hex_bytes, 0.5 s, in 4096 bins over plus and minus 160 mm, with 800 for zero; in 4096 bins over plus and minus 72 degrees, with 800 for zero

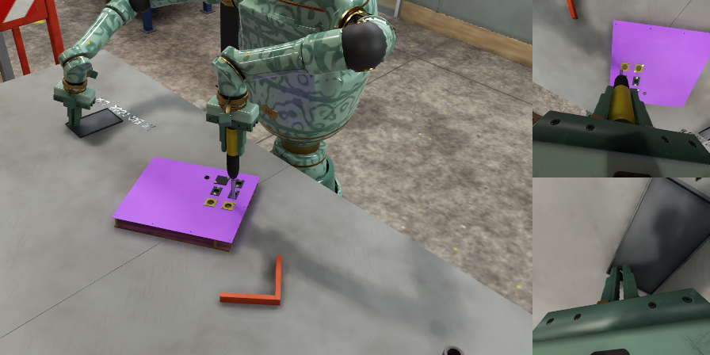R -554 954 1440, -19 98 3, 97 19 -15, 8. L -47 762 1058, 1 100 0, -93 1 36, 30. Base. Camera 972, 3 63 78, 100 -4 0

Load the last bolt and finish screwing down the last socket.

80080380B800800800EB1800800800800800800D1E800800800
